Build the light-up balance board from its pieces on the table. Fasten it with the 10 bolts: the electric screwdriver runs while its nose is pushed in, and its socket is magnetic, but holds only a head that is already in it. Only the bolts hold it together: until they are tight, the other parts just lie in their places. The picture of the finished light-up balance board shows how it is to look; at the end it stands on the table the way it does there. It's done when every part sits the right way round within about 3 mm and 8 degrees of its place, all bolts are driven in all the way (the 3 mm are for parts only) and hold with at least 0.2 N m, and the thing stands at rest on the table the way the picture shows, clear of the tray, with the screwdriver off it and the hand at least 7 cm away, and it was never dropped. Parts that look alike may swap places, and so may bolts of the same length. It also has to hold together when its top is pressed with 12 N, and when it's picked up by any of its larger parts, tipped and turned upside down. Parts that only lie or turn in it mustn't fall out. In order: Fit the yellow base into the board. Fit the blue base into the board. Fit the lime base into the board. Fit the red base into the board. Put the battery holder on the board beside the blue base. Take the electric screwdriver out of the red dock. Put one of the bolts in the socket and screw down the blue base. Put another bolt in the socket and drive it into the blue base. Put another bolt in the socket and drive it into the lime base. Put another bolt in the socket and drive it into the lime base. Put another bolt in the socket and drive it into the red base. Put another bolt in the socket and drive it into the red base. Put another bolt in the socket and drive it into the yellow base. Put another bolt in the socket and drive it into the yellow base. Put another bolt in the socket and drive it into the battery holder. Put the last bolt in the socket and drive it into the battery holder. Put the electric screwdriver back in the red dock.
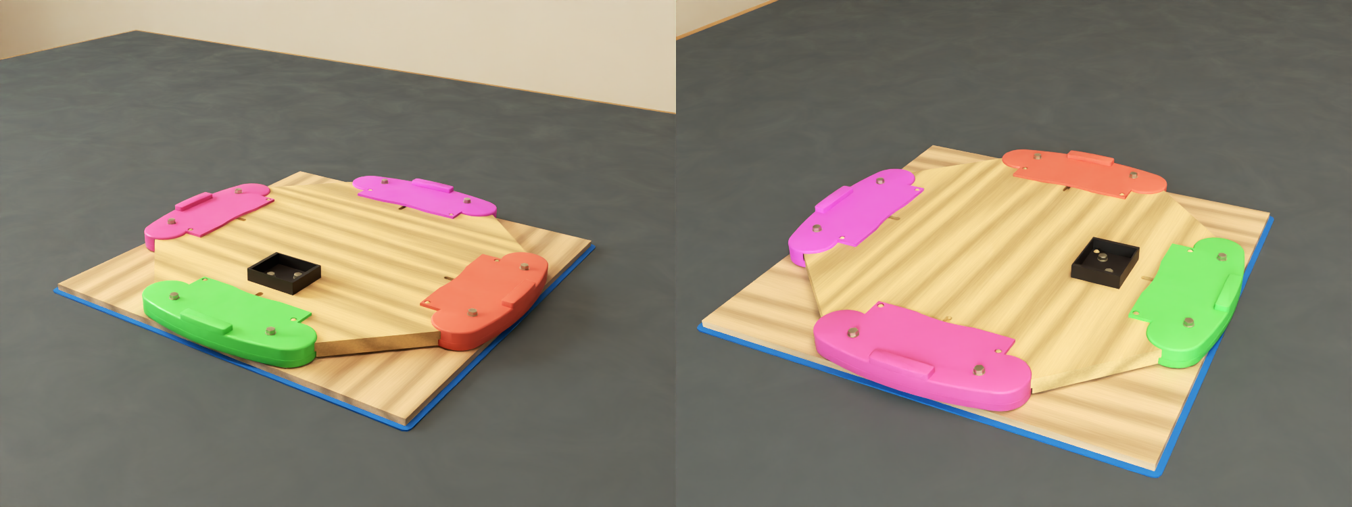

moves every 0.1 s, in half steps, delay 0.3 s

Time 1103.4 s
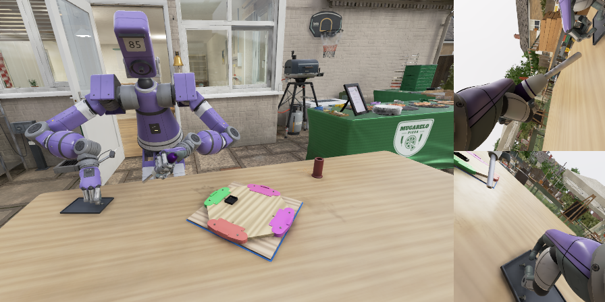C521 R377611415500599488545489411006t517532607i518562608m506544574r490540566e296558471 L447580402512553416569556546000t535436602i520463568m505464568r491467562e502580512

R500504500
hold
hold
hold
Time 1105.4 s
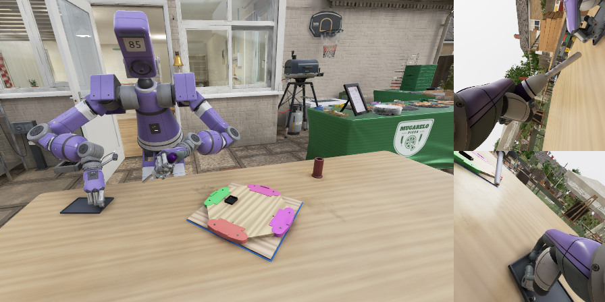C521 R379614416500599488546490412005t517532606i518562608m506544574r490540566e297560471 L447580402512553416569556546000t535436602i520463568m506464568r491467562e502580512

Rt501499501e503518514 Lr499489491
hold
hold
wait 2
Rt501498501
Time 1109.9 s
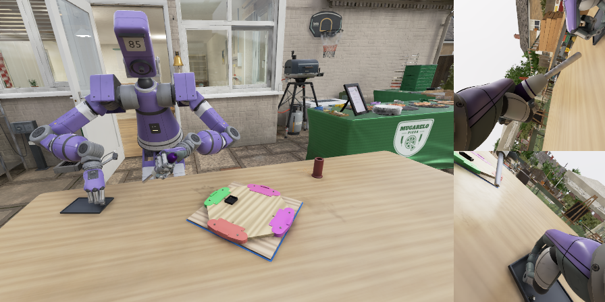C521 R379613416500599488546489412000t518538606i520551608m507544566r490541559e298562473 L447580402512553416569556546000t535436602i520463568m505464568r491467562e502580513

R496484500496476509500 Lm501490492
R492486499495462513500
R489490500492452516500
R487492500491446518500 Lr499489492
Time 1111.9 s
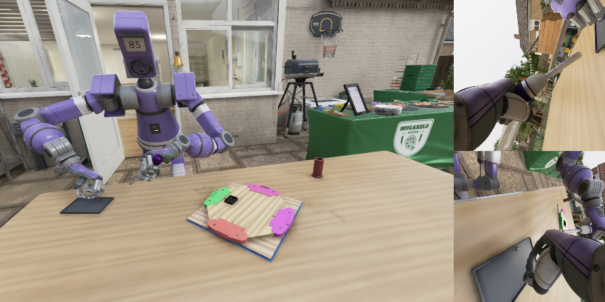C521 R368607416507584446591517538000t518538606i520551608m507544566r490541559e288542473 L431580399512553416569556546000t535436602i520463568m505464568r491467562e490587504

R487496501482456502500 L408498483502500501500
R487498501483458500500e497492501 L414500485
R487498500485460501500 L424506493
R490498498485464501500 L436516500m501490491
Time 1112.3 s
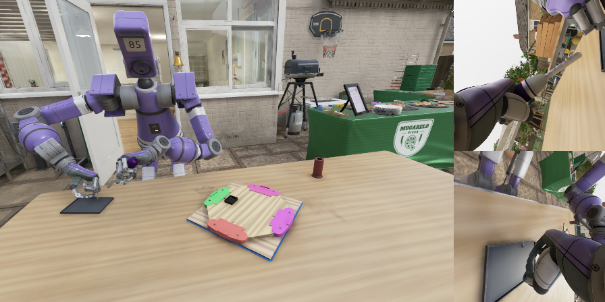C521 R366606416521578441578522558000t518538606i520551608m507544566r490541559e287541475 L414581395513553416569556546000t535436602i520463568m505464568r491467562e478591498

R492500499487468501500 L451524505
R494500500491476501500 L463524507
R496500499496486500500 L474518507
R498500499 L481512506r499489491
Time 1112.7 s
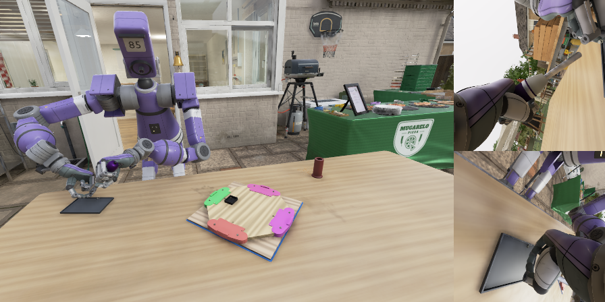C521 R364605416539571441558531576000t518538606i520551608m507544566r490541559e287540475 L398584394513554417569556546000t535436602i520463568m506464568r491467562e461594494

hold
L497502503
Ri500497498 L499500502m500490492
hold
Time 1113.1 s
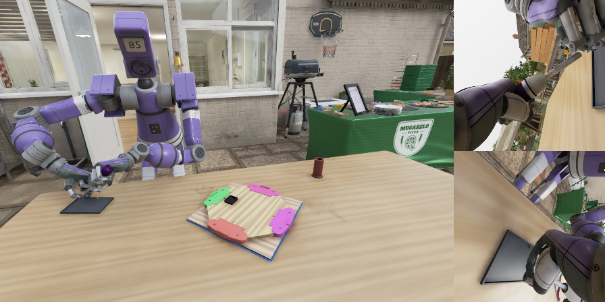C521 R364605415543570443553532579000t518538606i520551608m507544566r490541559e287541475 L394587395513554416569556546000t535436602i520463568m506464568r491467562e457595495

R499498502 L498498499
Lm499490492
hold
hold
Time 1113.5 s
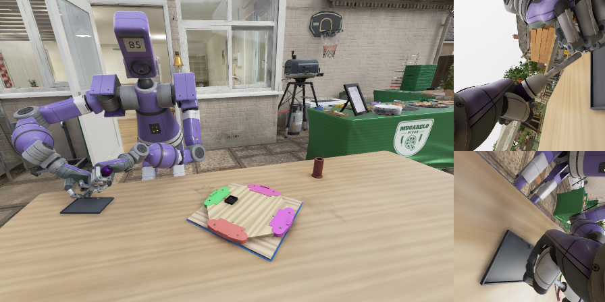C521 R364605415543570443553532579000t518538606i519551608m507544566r490541559e287540475 L394587395513553416569556546000t535436602i520463568m506464568r491467562e457595496

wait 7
Lm500490491
hold
hold
hold
hold
hold
Lm501489492
hold
hold
hold
hold
hold
Lr499489492
Lm499490491
hold
hold
hold
hold
hold
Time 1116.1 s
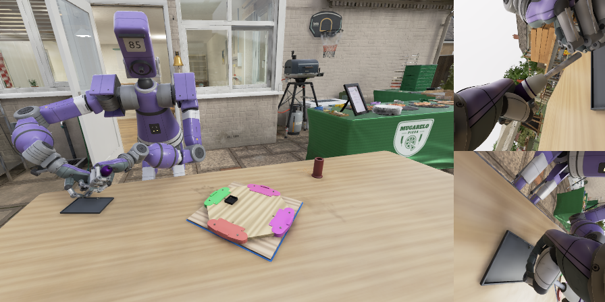C521 R364605416543570443553532579000t518538606i519551608m507544566r490541559e287540475 L394587395513553416569556546000t535436602i520463568m505464568r491467562e457595496

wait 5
Ri501496497
hold
Lm501489492
hold
Rt499502500
hold
hold
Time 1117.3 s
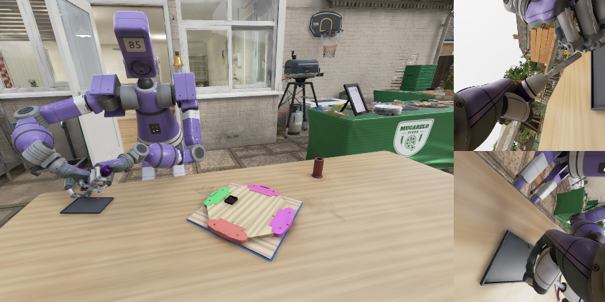C521 R364605416543570443553532579000t518538606i519551608m507544566r490541559e287540475 L394587395513553416569556546000t535436602i520463568m506464568r491467562e457595496

hold
hold
Rt500502499 Lm500490491
hold
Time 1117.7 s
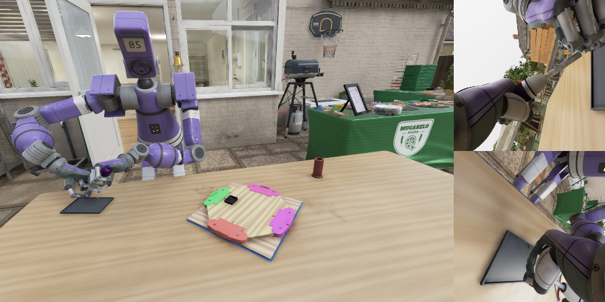C521 R364605416543570443553532579000t517538606i519551608m507544566r490541559e287540475 L394587395513553416569556546000t535436602i520463568m506464568r491467562e457595496

Lm499490491
R503496499
R504492500
R506490500
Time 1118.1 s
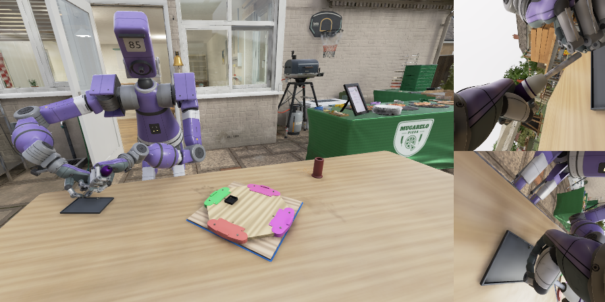C521 R364605416543570443553532579000t517538606i519551608m507544566r490541559e287540475 L394587395513553416569556546000t535436602i520463568m506464568r491467562e457595496

R504492500
R503494497
Lr499489491
R503498499
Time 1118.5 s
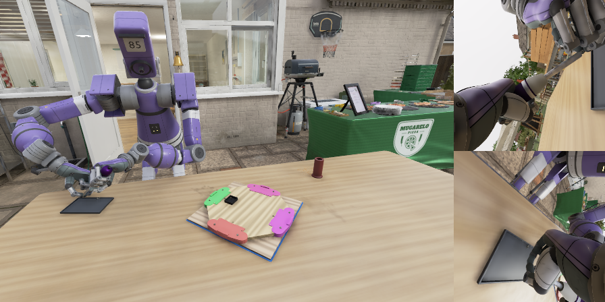C521 R365604416543570443553532579000t517538606i519551608m507544566r490541559e287540475 L394587395513553416569556546000t535436602i520463568m505464568r491467562e457595496

R503498499
hold
R503498499
Lm500489492
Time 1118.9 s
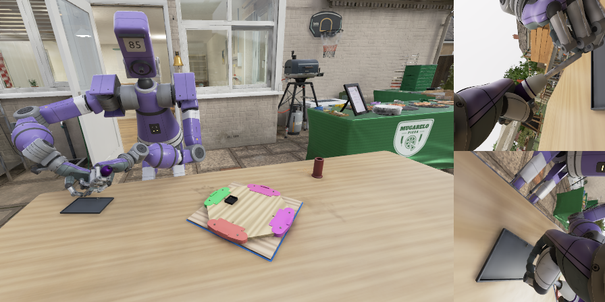C521 R365603415543570443553532579000t517538606i519551608m507544566r490541559e287540474 L394587395512554416569556546000t535436602i520463568m505464568r491467562e457595495

R504498501
R504496501499500502500
R503496499500500504500
hold
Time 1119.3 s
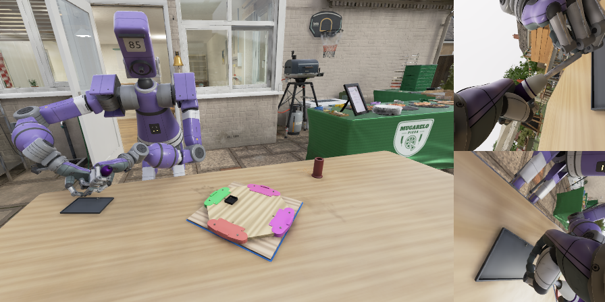C521 R366603415543570443553532579000t517538606i519551608m507544566r490541559e287540474 L394587395512554417569556546000t535436602i520463568m505464568r491467562e457595495

R503498499503502503500
Lm501490492
R500498500499502502500 L499500502503498499500
R500500500490510505500 L502502505512490496500
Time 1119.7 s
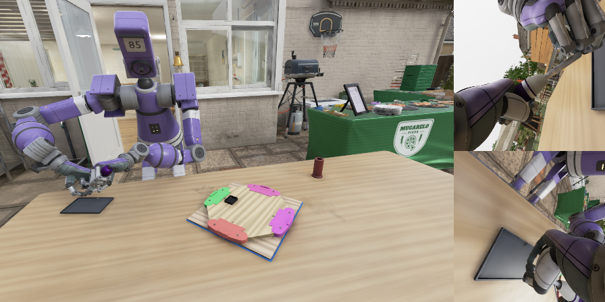C521 R366603415541571443552533579000t518538606i519551608m507544566r490541559e288540473 L394587395512554417569556546000t535436602i520463568m505464568r491467562e457595495

R502500501480520507500 L505506508522482493500
R501500503475524510500 L507506511527476491500
R501500503475522510500 L507504511527476491500
R502500501483514504500 L505502508517484494500m500490491
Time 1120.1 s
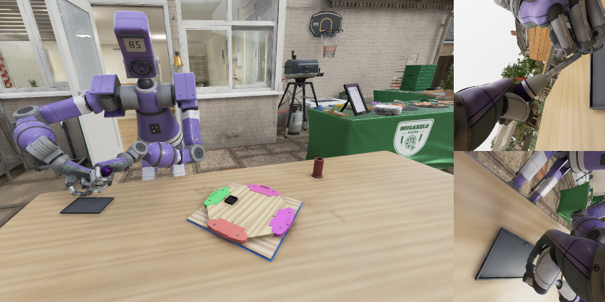C521 R366603415534569436557540572000t518538606i519551608m507544566r490541559e287539475 L395588396518560422567551554000t535436602i520463568m506464568r491467562e454595494

R502500501496504500500 L500500504505496498500
R498500499510490497500 L496498499490510503500
R497498497522480493500 L494494493478520507500m499490492
R499498497529474490500 L493492491473526509500r499489492e551502511
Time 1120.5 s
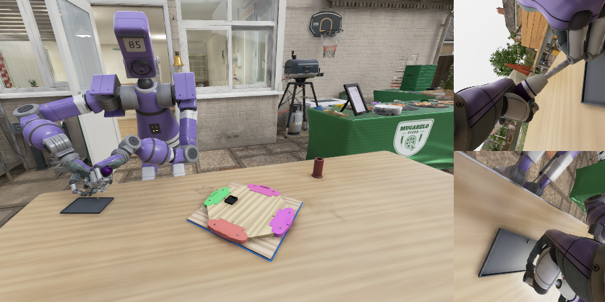C521 R365603415524562425562550561000t517538606i519551608m507544566r490541559e285538477 L396589398529567432562541567000t535436602i520463568m506464568r491467562e449594493

R499498497532472489500i500497498 L491490490471528510500
R499498497530472488500 L490490492469528510500
R499498497530472488500 L489490494469530510500
R499498497530472488500t501502499 L489488494471528510500
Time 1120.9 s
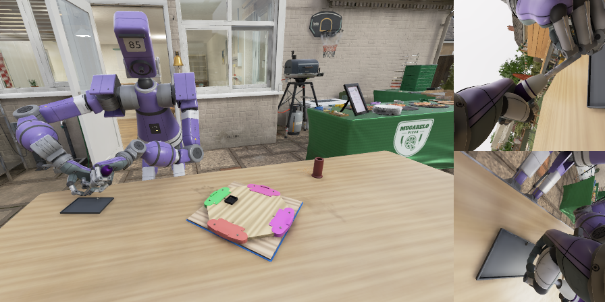C521 R366603415536570439555537575000t517538606i519551607m507544566r490541559e287539475 L394587396517557420568553551000t535436602i520463568m505464568r491467562e454595495

R499498497529474490500 L491490495472528511500
R501500498517482494500 L493494497483518506500
R500500500505494498500 L498496499495506502500i501493490
R500500500490508503500 L503502503510492497500
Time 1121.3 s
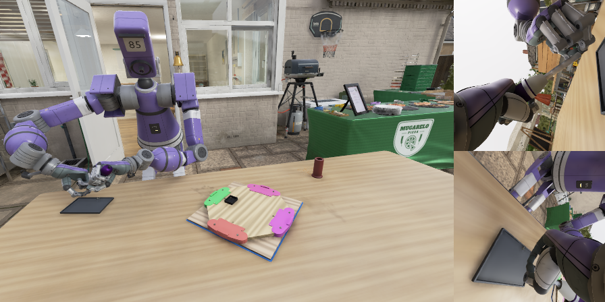C521 R366603416553578467539512591000t517538606i519551607m507544566r490541559e294545466 L391584393494536407571567522000t535436602i520463568m505464568r491467562e459596499

R499500502479520509500 L507506505522484493500
R501500503475524510500 L508508507529478492500
R501500503473524509500 L508508507529478492500
R501498503478520507500 L506506507524482494500e494492483
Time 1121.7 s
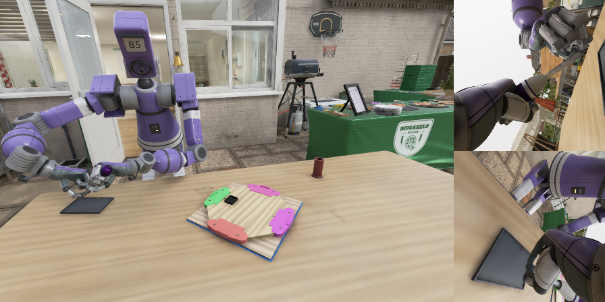C521 R366603415551577462542517589000t518538606i519551607m507544566r490541559e292544468 L392585393498539408571566526000t535436602i520463568m505464568r491467562e459596498

R502498501485512505500 L504502506517488496500
R503498499493506502500 L500502504510494497500r500489492
R500500500 L499502502m501490491
R497504501
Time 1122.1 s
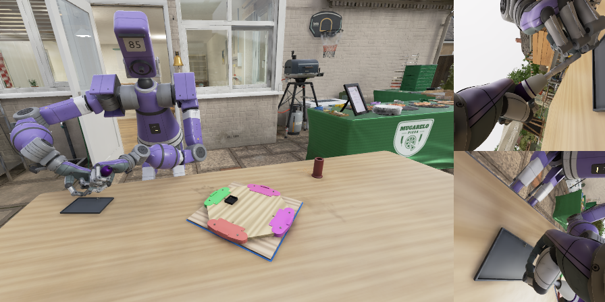C521 R366602415540572444552532579000t518538606i519551607m507544566r490541559e288541473 L394587395511553416569557545000t535436602i520463568m505464568r491467562e458595495

R493506502
R490510503 Lm500490491r499489492
R488512504t500503499 Li500493489
R487514506
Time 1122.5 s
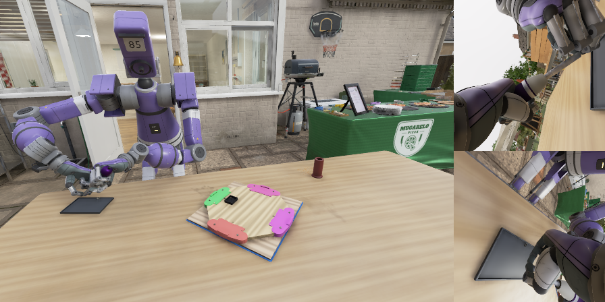C521 R366603415540572443553533578000t518538606i519551607m507544566r490541559e288541473 L394587395513554417569556546000t535436602i520463568m506464568r491467562e458595495

R485514505
R487512506i500498499
R490508505 Li501493489
R495504502
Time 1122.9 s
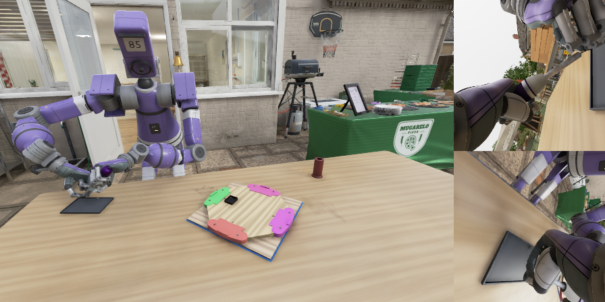C521 R363606416540572443553533578000t518539606i519550607m507544566r490541559e287540475 L394587395512554417569556546000t535436602i520463568m506464568r491467562e458595495

R497502501t500503499
Lm499490491
hold
Lr498489492
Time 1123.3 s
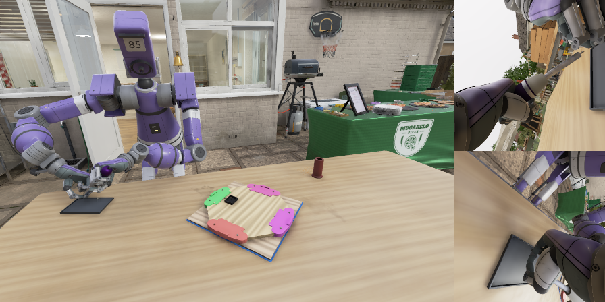C521 R361607416540572443553533578000t518539606i519550607m507544566r490541559e286540476 L394587395512554417569556546000t535436602i520463568m506464568r491467562e458595495

hold
Lm500490491
hold
hold
hold
Lr500489491
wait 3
Lm501490491
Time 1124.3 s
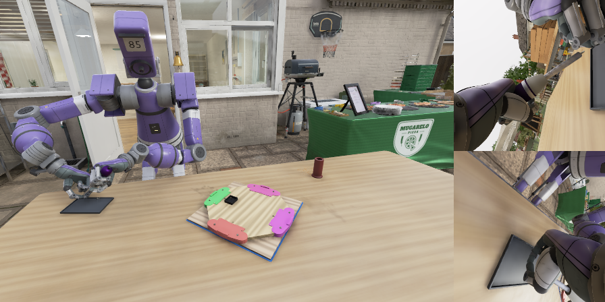C521 R361607416540572443553533578000t517540606i519550607m507544566r490541559e286540476 L394587395512554417569556546000t535436602i520463568m505464568r490467562e458595495

hold
hold
hold
Lm500490491
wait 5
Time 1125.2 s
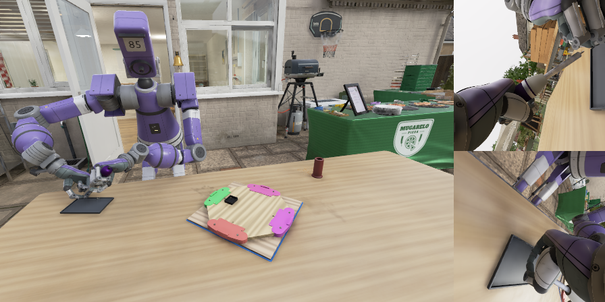C521 R361607416540572443553533578000t517540606i519550607m507544566r490541559e286540476 L394587395512554417569556546000t535436602i520463568m505464568r491467562e458595495

hold
hold
Lm499490491r499489492
hold
hold
hold
hold
Lm500490491
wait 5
Li502493489
hold
Lm501490491
hold
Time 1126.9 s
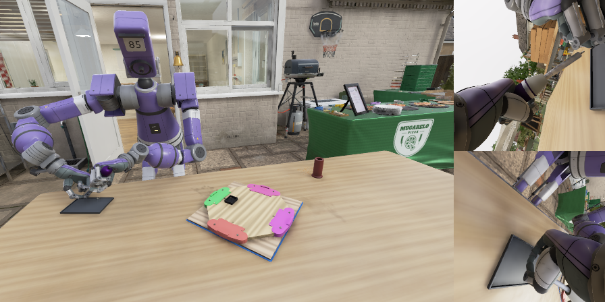C521 R361607416540572443553533578000t517540606i519550607m507544566r490541559e286540476 L394587395512554417569556546000t535436602i520463568m505464568r491467562e458595495

Li501493489
L504494500r498490491
L510490497
L524482494
L539474493501500498500
L560470493503498493500m500490492
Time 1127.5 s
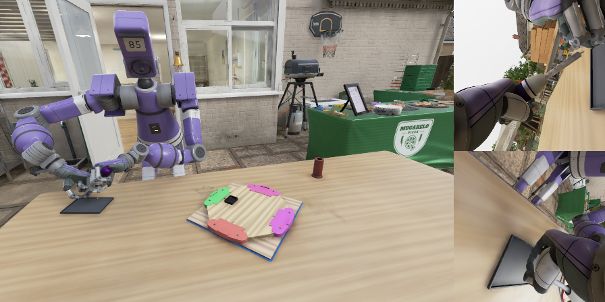C521 R361607416540572443553533578000t517540606i519550607m507544566r490541559e286540476 L394587395512554417569556546000t535436602i520463568m506464568r490467562e459594494

L578472497505498487500i500493489r499489492
L593476503506498483500m499490492
L602478506505500481500e599458497
L604480507505500481500r500489491
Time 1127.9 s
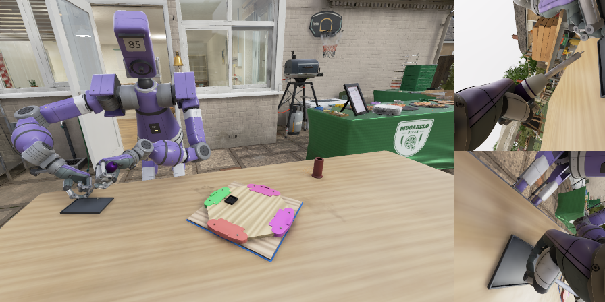C521 R361607416540572443553533578000t517540606i519550607m507544566r490541559e286540476 L404582394515554417571553547000t535436602i520463568m506464568r490467562e469591492

L604482507506498479500
L607484506508498479500
L606484503507498481500e588440516
L608482502505498481500i501493489
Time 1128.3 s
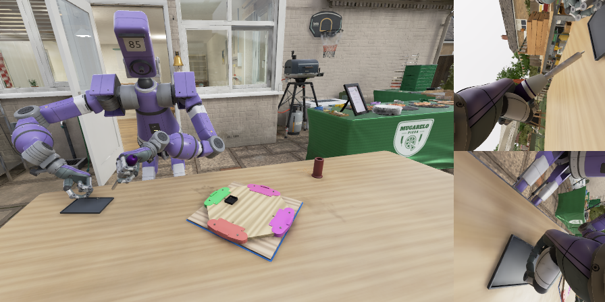C521 R361607416540572443553533578000t517540606i519550607m507544566r490541559e286540476 L425578395523553419577541548000t535436602i520463568m505464568r491467562e489582493

L606484503504498478500
L607482504500496477500
L609480505494496476500
L611482505490496475500m501490491r499489492
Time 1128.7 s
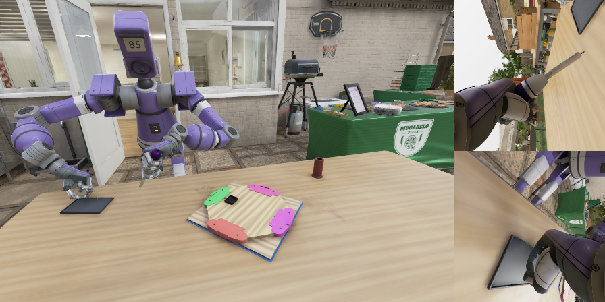C521 R361607416540572443553533578000t517540606i519550607m507544566r490541559e286540476 L447574396531552421582528551000t535436602i520463568m505464568r491467562e506570498

L612482508486498474500
L614482509485498473500
L609484507485496473500
L609488505486496474500
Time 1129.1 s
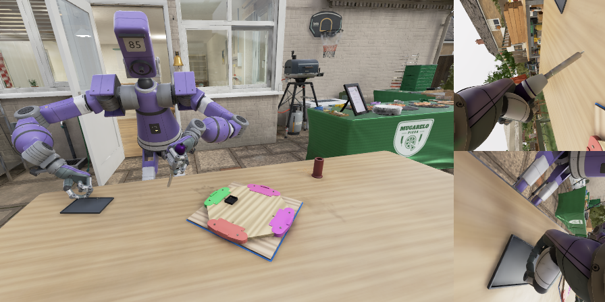C521 R361607416540572443553533578000t517540606i519550607m507544566r490541559e286540476 L471570397542541419584515551000t535436602i520463568m506464568r491467562e517559509

L607490506486496474500
L602492506486498475500
L592496507487498478500
L570504503491498484500m499490492
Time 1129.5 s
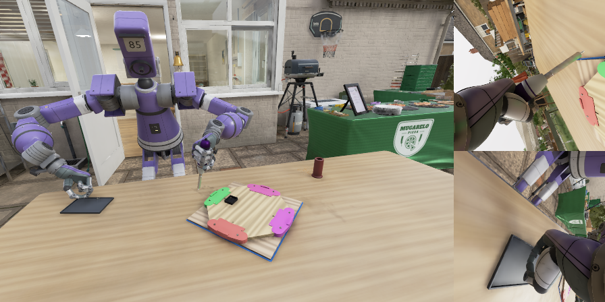C521 R361607416540572443553533578000t517540606i519550607m507544566r490541559e286540476 L494567399550523416585504552000t535436602i520463568m506464568r491467562e522552520

L540516500495498490500
L515520499
L504518501
L502508501
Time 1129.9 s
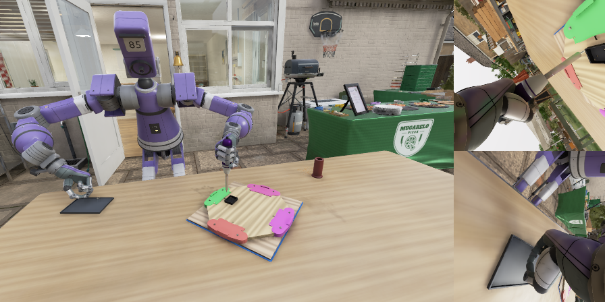C521 R361607417540572443553533578000t517540606i519550607m507544566r490541559e286540476 L511566400553508415585496553000t535436602i520463568m505464568r491467562e522553525

L500504500
L498502499
hold
hold
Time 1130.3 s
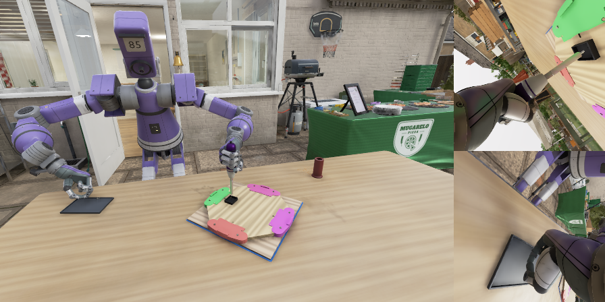C521 R361607416540572443553533578000t517540606i519550607m507544566r490541559e286540476 L512569400553507416585496553000t535436602i520463568m505464568r491467562e521555525

Lm500490492
hold
Li501493489
hold
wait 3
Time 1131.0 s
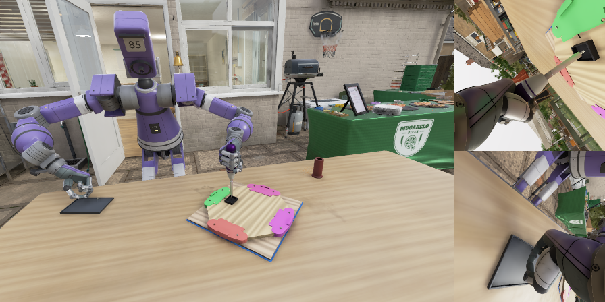C521 R361607416540572443553533578000t517540606i519550607m507544566r490541559e286540476 L512570400553507416585496553000t535436602i520463568m505464568r491467562e521556525

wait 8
Lm501490491
hold
hold
Lr498489492
Lm500490492
hold
hold
hold
Lm499490492r499489492
hold
hold
hold
hold
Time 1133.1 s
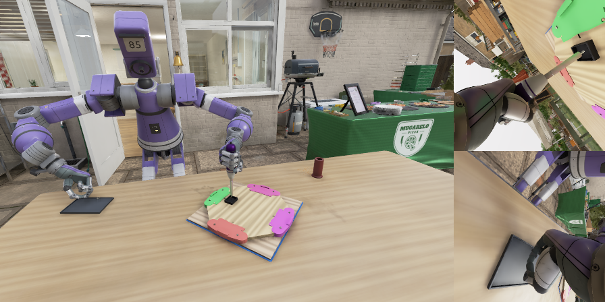C521 R361607416540572443553533578000t517540606i519550607m507544566r490541559e286540476 L512570400553507416585496553000t535436602i520463568m505464568r490467562e521556525

L500502500r500489492
L498506499
L498508499m500490491
L498508499
L500508500
L500506500
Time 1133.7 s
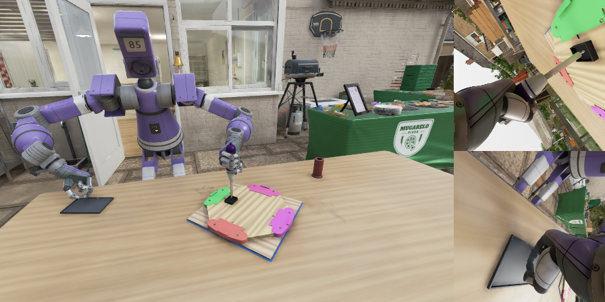C521 R361607416540572443553533578000t517540606i519550607m507544566r490541559e286540476 L512571399553507416585496553000t535436602i520463568m505464568r491467562e521557525

L500504500
L500504500
L500504500
L499504502
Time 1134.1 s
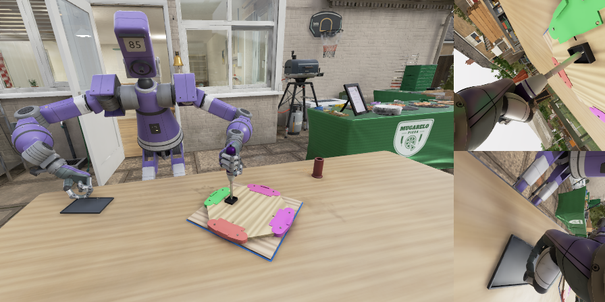C521 R361607416540572443553533578000t517540606i519550607m507544566r490541559e286540476 L512572399553507416585496553000t535436602i520463568m505464568r491467562e520558525

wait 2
Lr499490491
hold
Lm501490492
hold
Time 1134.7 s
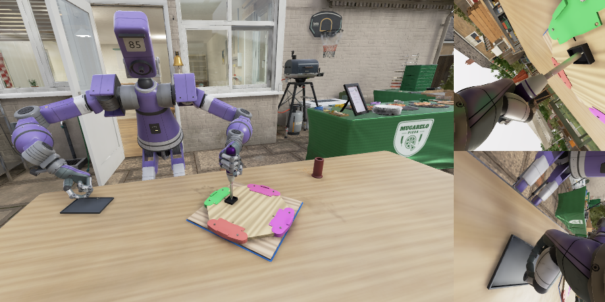C521 R361607417540572443553533578000t517540606i519550607m507544566r490541559e286540476 L512572399553507416585496553000t535436602i520463568m505464568r491467562e520558525

Li501493490r499489492
hold
Lm500490492
hold
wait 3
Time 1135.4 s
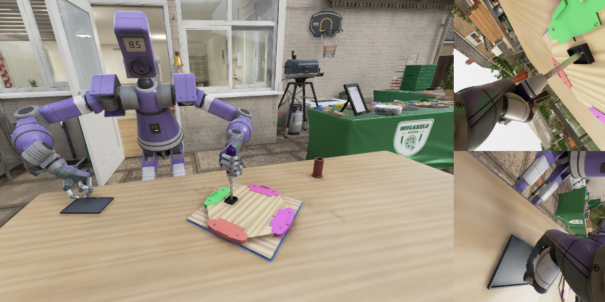C521 R361607417540572443553533578000t517540606i519550607m507544566r490541559e286540476 L512572399553507416585496553000t535436602i520463568m505464568r491467562e520558525

Lm499490492
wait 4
L498500499
L497496501
L497492501
hold
hold
L500500500m500490491
L500502500
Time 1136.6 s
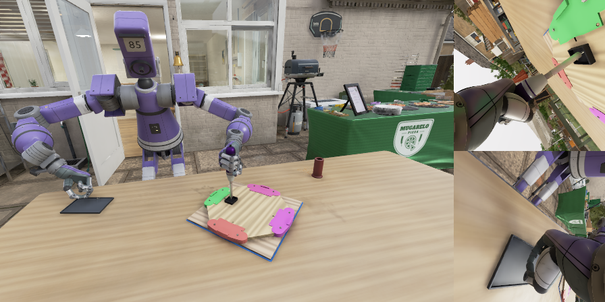C521 R361607416540572443553533578000t517540606i519550607m507544566r490541559e286540476 L511572399553507416585496553000t535436602i520463568m505464568r491467562e521557525

L500502500r499489492
L500502500
L500502500m501490492
L499502502
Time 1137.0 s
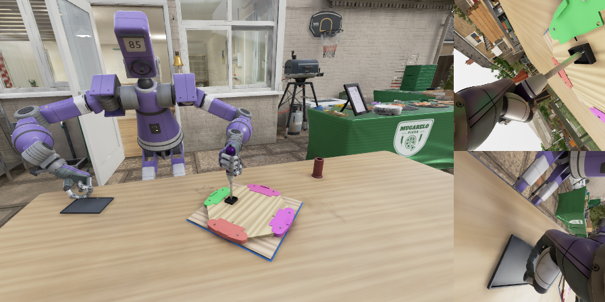C521 R361607416540572443553533578000t517540606i519550607m507544566r490541559e286540476 L511572399553507416585496553000t535436602i520463568m505464568r491467562e520558525

L499502502
hold
hold
hold
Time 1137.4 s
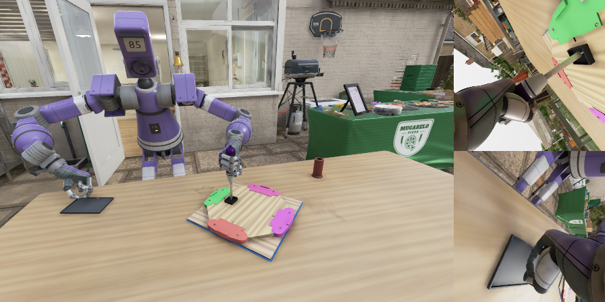C521 R361607416540572443553533578000t517540606i519550607m507544566r490541559e286540476 L511573399553507416585496553000t535436602i520463568m506464568r491467562e520558525

Lm499490491
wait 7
Lm500490492
hold
hold
hold
hold
hold
hold
L500502500
L500508500
L500516500
L500520500
L500520500
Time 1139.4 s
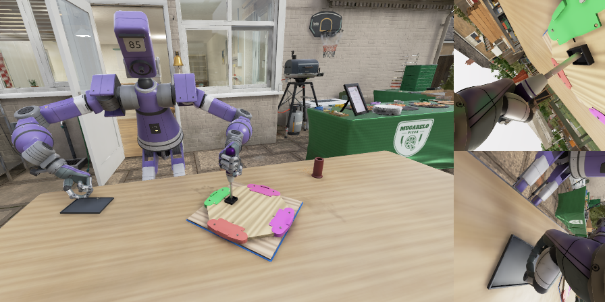C521 R361607416540572443553533578000t517540606i519550607m507544566r490541559e286540476 L511573399553507416585496553000t535436602i520463568m505464568r491467562e520559525

hold
hold
hold
Li501493489
